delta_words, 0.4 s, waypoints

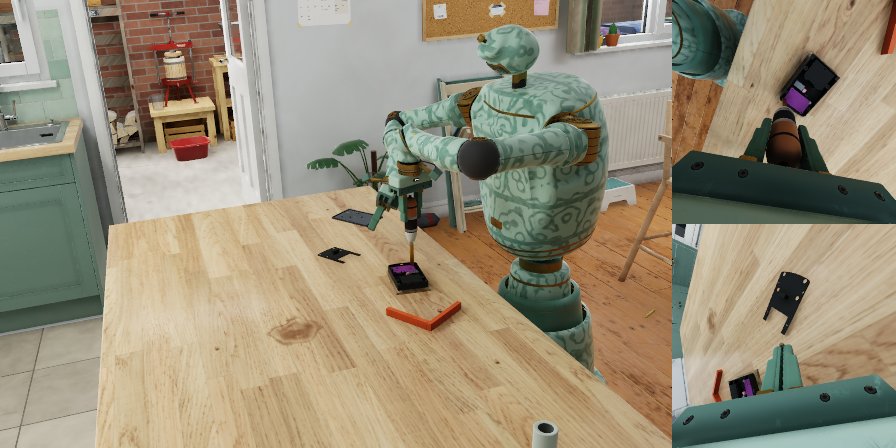R 65 730 1827, -48 72 -50, 0 57 82, 2. L 164 637 1658, 0 100 1, -84 0 -54, 35. Base. Camera 1566, -2 37 93, 100 6 0

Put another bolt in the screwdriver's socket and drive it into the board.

R right 4 up 5 near 60 tipaway 9 ccw 20 tipleft 23 close 2 L right 1 down 4 away 1 tipaway 0 close 35 B500500500
